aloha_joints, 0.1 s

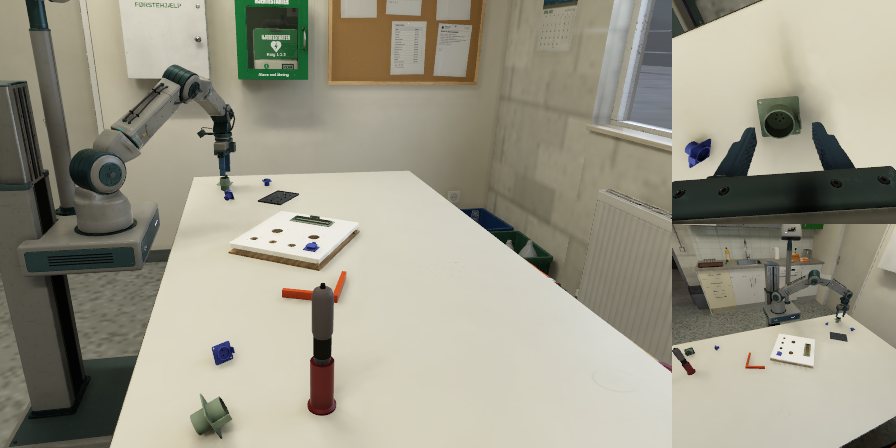R joints -45 51 27 72 -23 62 -93, 381 543 77, 0 0 -100, 24 97 0, 61. Torso joints 430. Base. Camera 452 -1444 569, 18 92 -34, 98 -18 2
[-0.778, 0.890, 0.466, 1.258, -0.409, 1.081, -1.615, 0.55, 0.430, 0.000, 0.000, 0.000]

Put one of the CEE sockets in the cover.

[-0.781, 0.913, 0.458, 1.279, -0.419, 1.039, -1.604, 0.55, 0.430, 0.000, 0.000, 0.000]
